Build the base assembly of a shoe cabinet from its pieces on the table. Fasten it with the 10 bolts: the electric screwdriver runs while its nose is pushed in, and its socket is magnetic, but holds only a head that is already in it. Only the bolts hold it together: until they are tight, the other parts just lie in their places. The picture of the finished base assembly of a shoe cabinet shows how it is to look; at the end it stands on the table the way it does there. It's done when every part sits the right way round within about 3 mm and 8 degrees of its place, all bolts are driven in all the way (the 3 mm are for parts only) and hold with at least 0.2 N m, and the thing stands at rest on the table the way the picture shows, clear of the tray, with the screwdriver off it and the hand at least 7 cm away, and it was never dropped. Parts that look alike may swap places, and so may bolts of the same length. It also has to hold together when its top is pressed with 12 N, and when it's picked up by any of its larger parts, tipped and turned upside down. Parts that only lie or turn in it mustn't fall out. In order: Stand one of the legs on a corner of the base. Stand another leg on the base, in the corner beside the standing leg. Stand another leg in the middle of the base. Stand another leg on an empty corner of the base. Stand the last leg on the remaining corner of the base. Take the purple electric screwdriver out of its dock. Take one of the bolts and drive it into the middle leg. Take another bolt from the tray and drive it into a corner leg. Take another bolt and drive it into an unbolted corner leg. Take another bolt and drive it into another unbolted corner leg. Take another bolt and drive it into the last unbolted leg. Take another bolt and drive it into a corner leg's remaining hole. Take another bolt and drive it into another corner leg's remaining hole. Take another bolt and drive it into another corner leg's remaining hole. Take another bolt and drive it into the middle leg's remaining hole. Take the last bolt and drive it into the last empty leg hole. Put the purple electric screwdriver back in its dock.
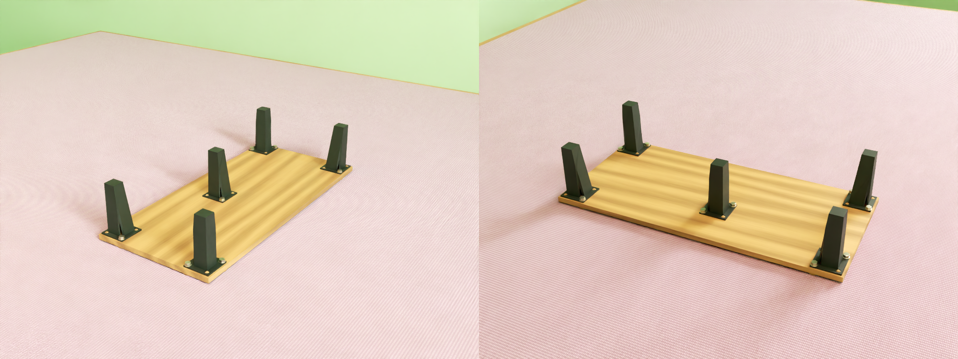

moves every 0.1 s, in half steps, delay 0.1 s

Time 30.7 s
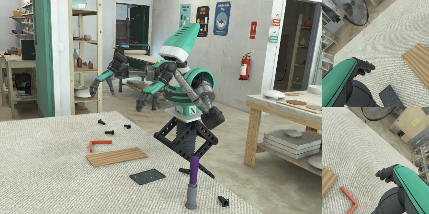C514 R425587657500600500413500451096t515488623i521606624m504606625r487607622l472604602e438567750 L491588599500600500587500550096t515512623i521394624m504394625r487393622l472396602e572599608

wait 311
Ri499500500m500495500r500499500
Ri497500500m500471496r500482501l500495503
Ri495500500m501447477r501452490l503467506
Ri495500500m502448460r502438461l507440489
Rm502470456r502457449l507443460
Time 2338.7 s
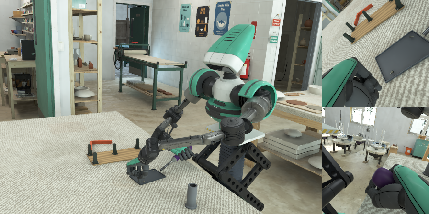C514 R549658607560580501550463421000t535563603i520535571m505536568r491533563l478532560e526628705 L486658547501600499562499421000t521456581i518452624m506457574r490460566l478461560e579591534

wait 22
Rl500511490
hold
hold
hold
hold
hold
Rl500510489
hold
hold
hold
hold
hold
hold
hold
hold
Rl499510489
hold
hold
hold
Rm502509489
hold
hold
hold
hold
hold
Rm501509489
Ri501510484l500510489
hold
hold
hold
hold
R498494496502500502500
R490490492506496502500
R477480483514490502500
R463472469524486501500
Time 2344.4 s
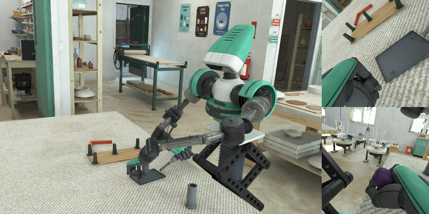C514 R548657607560580503550465421000t535563603i519535571m506536568r491533563l478532560e525628703 L486658547501600499562499421000t521456581i518452624m506457574r490460566l478461560e579591534

R452464456532482503500
R448458448536478505500 L500500498
R446456448536478505500i502510483
R448458450536478507500e466436375
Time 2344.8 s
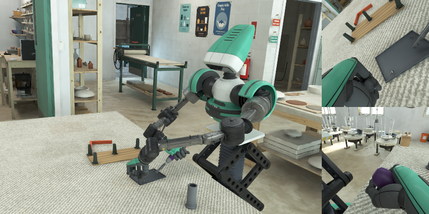C514 R539650600558576528560482422000t535563603i519535571m506536568r491533563l478532560e516623684 L486658546501600499562499421000t521456581i518452624m506457574r490460566l478461560e579591534

R452470456532480507500e472428391
R461488463522486507500e481434415
R469504475510492506500
R480512487e497474470
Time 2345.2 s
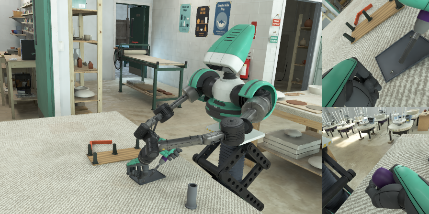C514 R528645591551568553571502430000t535563603i520535571m506536568r491533563l478532560e511608658 L486658546501600499562499421000t521456581i518452624m506457574r490460566l478461560e579591534

R490514494
hold
hold
hold
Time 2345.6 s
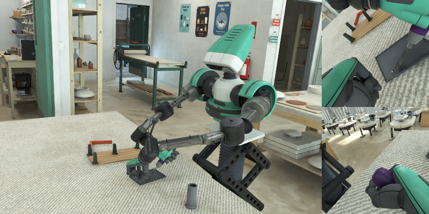C514 R526647590550568554572503430000t535563603i520535571m506536568r491533563l478532560e511607656 L486658546501600499562499421000t521456581i518452624m506457574r490460566l478461560e579591534

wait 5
R498500500
R496504498
R496506496
R498506496
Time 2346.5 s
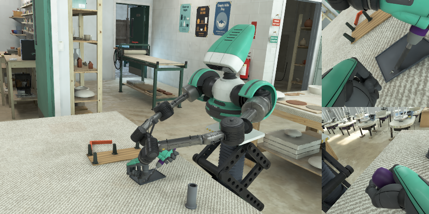C514 R526648589550568554572503430000t535563603i520535571m506536568r491533563l478532560e511607656 L486658546501600499562499421000t521456581i518452624m506457574r490460566l478461560e579591534

hold
hold
hold
hold
